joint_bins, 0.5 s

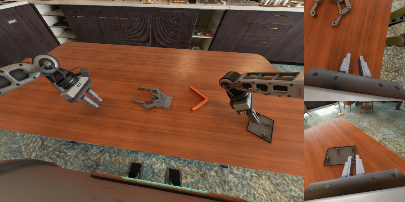R joints 88 42 -121 82 -101 111 157, 387 -409 837, -46 -68 -57, -87 48 12, 10. L joints 25 77 -32 112 -81 77 -64, 360 302 863, 0 -43 -90, -100 0 0, 24. Torso joints 372. Base. Head 8 52. Camera 114 10 1237, 61 8 -79, 14 -99 0

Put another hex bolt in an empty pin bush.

134 102 163 126 156 107 133 0 130 129 129 129 130 130 129 56 123 128 128 128 128 128
